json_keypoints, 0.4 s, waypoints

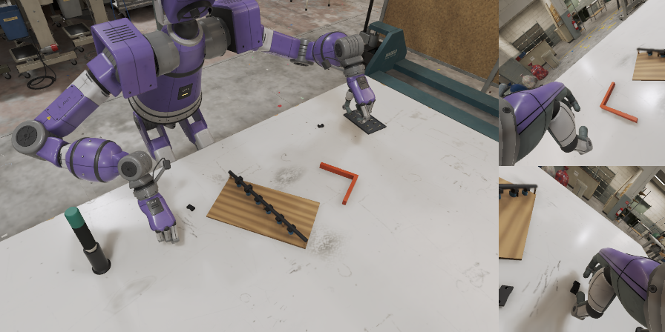R 414 -289 779, 0 0 -100, 100 -6 0, 19, tips 16 23 106, 17 70 107, 6 43 74, -10 40 66. L 481 370 932, 0 0 -100, -99 17 0, 20, tips 16 -23 106, 17 -71 107, 6 -44 74, -10 -41 66. Base. Camera 1004 -459 1596, -57 44 -69, 61 80 1
{"right": {"points": [414.6, -289.3, 898.6, 394.8, -288.1, 778.7, 433.3, -290.6, 778.5], "thumb": [16.4, 23.3, 106.0], "index": [16.9, 70.4, 107.2], "middle": [6.5, 43.3, 73.8], "ring": [-10.3, 40.3, 65.7]}, "left": {"points": [480.7, 370.3, 1052.1, 460.9, 373.8, 932.1, 500.2, 367.0, 932.0], "thumb": [16.4, -22.6, 105.9], "index": [16.7, -71.4, 107.4], "middle": [6.2, -43.6, 74.4], "ring": [-9.8, -40.6, 65.5]}, "base": [0.0, 0.0, 0.000]}

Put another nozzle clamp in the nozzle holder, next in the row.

{"right": {"points": [415.3, -285.4, 874.9, 395.5, -284.2, 755.0, 434.2, -286.6, 754.8], "index": [16.7, 70.5, 107.3], "middle": [6.5, 43.4, 73.6], "ring": [-10.3, 40.3, 65.8]}, "left": {"index": [16.6, -70.7, 107.3], "middle": [6.2, -43.6, 74.5], "ring": [-9.8, -40.6, 65.6]}}
